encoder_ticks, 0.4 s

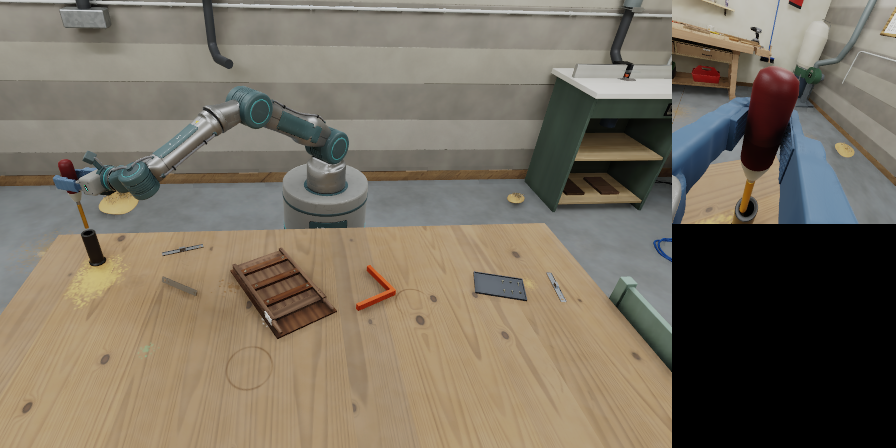R joints 48 51 60 -89 68 -70, 394 -740 1056, -46 -87 -17, -89 47 -1, 32. Torso joints 55. Base. Camera 1534 -145 1654, -82 10 -56, 10 99 3
2591,2633,2734,1040,2824,1257,32,55,0,0,2048

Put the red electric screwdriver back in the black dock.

2604,2657,2757,1014,2812,1309,22,55,0,0,2048
